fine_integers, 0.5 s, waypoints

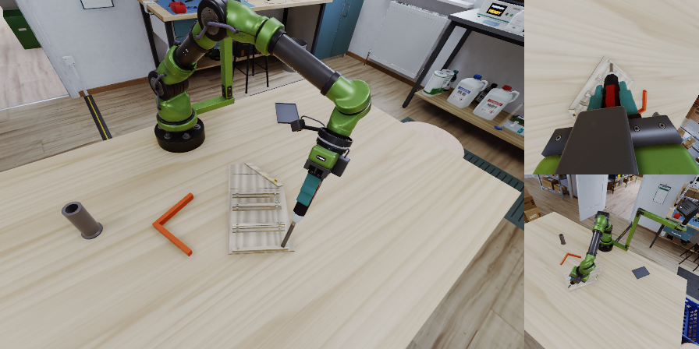R 523 96 162, 13 -39 -91, 31 -86 41, 28. Camera 703 -203 584, -50 44 -74, 59 80 8
52290,9584,16210,26801,4697,936,2844

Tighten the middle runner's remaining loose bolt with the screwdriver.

51660,8788,18619,28107,4919,650,0
